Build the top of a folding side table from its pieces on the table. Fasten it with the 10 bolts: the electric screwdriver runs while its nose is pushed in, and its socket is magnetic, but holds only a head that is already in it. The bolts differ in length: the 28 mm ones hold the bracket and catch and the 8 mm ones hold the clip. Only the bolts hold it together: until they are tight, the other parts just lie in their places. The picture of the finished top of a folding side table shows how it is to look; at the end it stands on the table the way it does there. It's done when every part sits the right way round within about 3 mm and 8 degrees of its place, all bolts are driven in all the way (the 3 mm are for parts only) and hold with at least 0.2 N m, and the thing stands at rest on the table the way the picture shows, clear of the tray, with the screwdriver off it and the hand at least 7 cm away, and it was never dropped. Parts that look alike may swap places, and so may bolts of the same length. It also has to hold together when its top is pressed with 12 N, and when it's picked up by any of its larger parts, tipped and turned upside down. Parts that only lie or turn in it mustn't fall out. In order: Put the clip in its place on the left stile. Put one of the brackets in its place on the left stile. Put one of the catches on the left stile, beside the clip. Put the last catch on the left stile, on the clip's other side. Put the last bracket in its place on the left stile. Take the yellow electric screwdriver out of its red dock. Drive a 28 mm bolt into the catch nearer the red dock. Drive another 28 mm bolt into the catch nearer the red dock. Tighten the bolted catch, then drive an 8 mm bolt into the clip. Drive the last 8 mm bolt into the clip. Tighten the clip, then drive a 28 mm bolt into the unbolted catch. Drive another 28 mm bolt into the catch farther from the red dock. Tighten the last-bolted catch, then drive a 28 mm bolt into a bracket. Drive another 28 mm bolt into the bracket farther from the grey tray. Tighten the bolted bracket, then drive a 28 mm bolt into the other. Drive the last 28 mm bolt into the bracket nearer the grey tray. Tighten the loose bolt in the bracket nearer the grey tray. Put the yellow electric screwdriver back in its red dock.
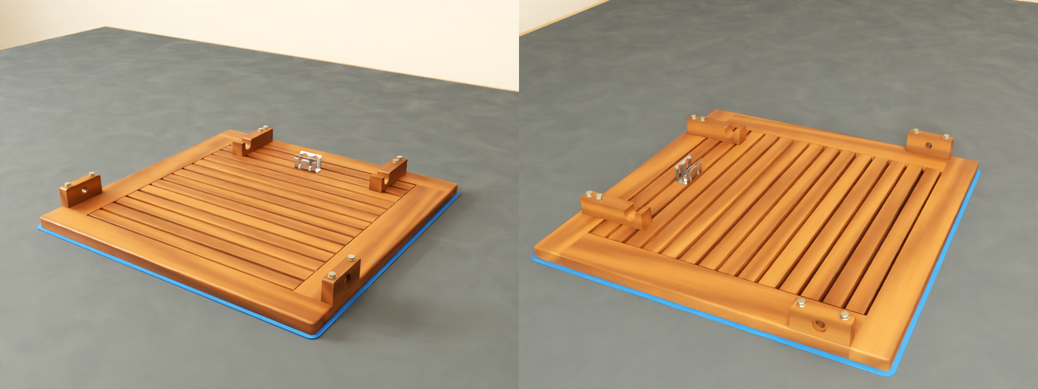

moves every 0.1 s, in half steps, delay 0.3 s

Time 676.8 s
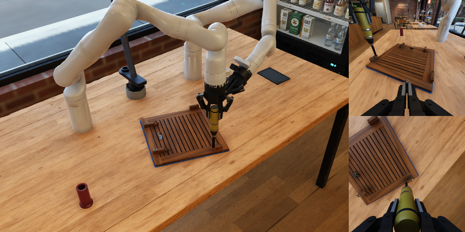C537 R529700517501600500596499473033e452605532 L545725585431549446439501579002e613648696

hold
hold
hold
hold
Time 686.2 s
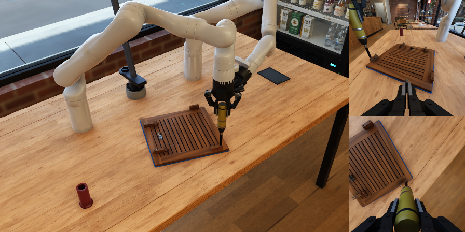C537 R537699519502600500596499473033e458610534 L545725585431549446439501579002e613648696

R499516502
R499516502
hold
R500512500
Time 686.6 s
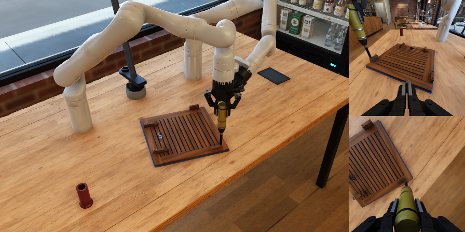C537 R537699519502600500596498473033e458609534 L545725585431549446439501579002e613648696

hold
hold
hold
hold
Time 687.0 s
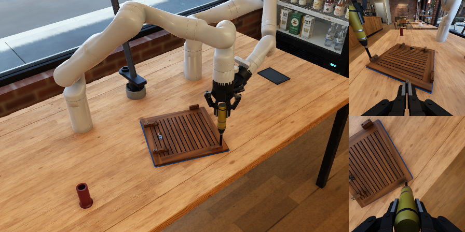C537 R537700519501600500596499473033e458610534 L545725585431549446439501579002e613648696

R499512502
hold
hold
R502512501
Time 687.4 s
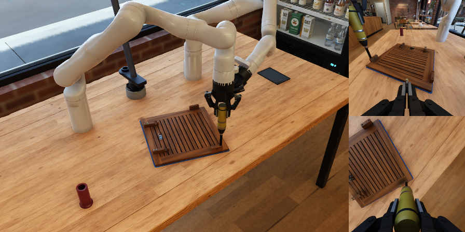C537 R537700519501600500596499473033e458610534 L545725585431549446439501579002e613648696

hold
hold
R499512502
hold
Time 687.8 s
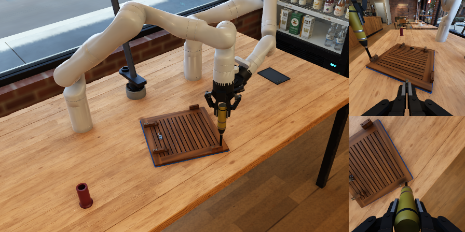C537 R537700519501600500596499473033e458610534 L545725585431549446439501579002e613648696

R499512502
hold
hold
R499512502
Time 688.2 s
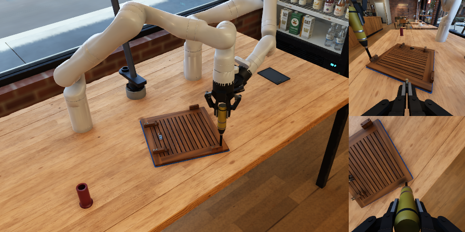C537 R537700519501600500596499473033e459610534 L545725585431549446439501579002e613648696

hold
hold
R501512503
hold
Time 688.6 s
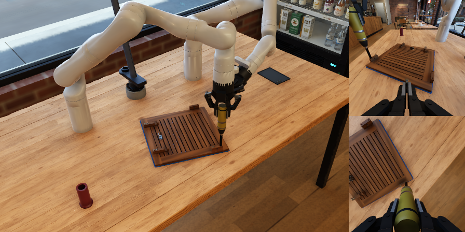C537 R537700519501600500596499473033e459610534 L545725585431549446439501579002e613648696

hold
hold
R499512502
hold
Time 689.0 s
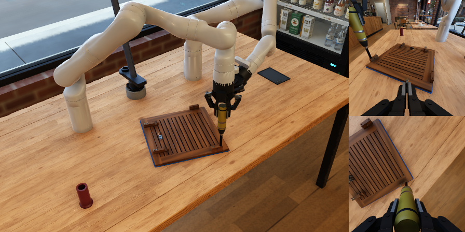C537 R537701519501600500596499473033e459610534 L545725585431549446439501579002e613648696

hold
hold
hold
hold
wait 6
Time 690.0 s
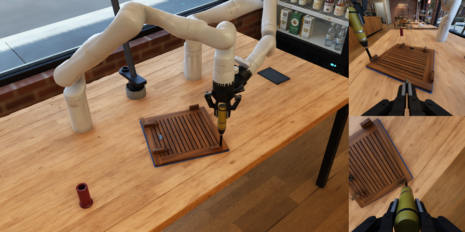C537 R537701519501600500596499473033e459610534 L545725585431549446439501579002e613648696

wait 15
R500506500
R500496500
R500484500
R500468500
R499446502
R500434509501500498500
R494450526504500495500
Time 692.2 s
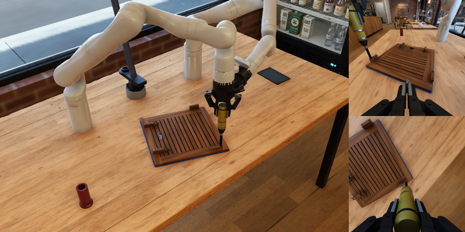C537 R537700519501600500596499473033e458610534 L545725585431549446439501579002e613648696

R491460547506500492500
R487466565509500486500e447448508
R485472583512500484500
R479480590515500483500
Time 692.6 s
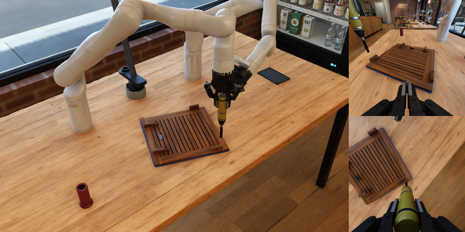C537 R536689521503600502596498473033e456607535 L545725585431549446439501579002e613648696

R480478593516500481500
R478478593516500481500
R475480594517500484500
R479482592515500483500
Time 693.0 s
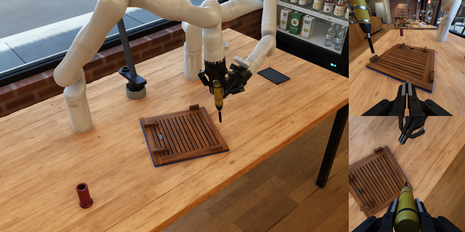C537 R533684537514599510596489473033e444595538 L545725585431549446439501579002e613648697

R485486588515498483500
R490494577513498486500
R496502556510500489500
R501510536
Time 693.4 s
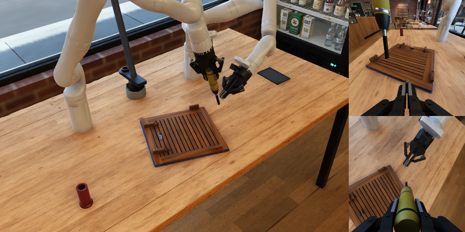C537 R529680557526594520594480471033e431586542 L545725585431549446439501579002e613648697

R503512517504500497500
R506510507
R504508502
R501504503
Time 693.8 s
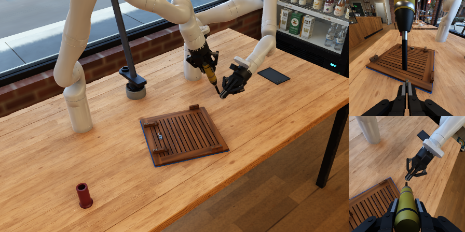C537 R528681569534591526592474470033e426583545 L545725585431549446439501579002e613648696

hold
R500500500501500498500
hold
hold
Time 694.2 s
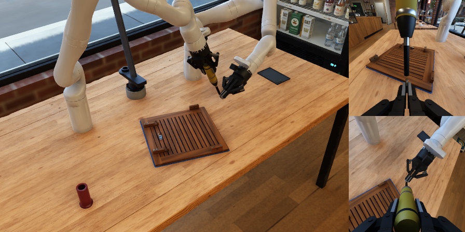C537 R528683571534590527592475470033e427584544 L545725585431549446439501579002e613648696

R500496500
hold
hold
hold
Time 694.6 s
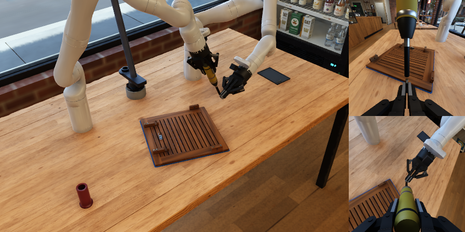C537 R528683571534590527592474470033e427584544 L545725585431549446439501579002e613648696

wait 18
R502502501
R503506504
R505508504
R503504504502506501500
R502502501506516505500
R500500500510526507500
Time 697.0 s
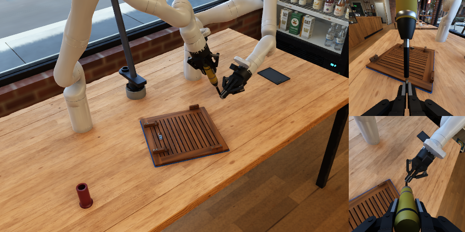C537 R529684571534590527592474470033e427584544 L545725585431549446439501579002e613648696

R500500500511530510500
R500498500511532510500 L500498500
R498500499513534510500e499498506
R498500499513534510500
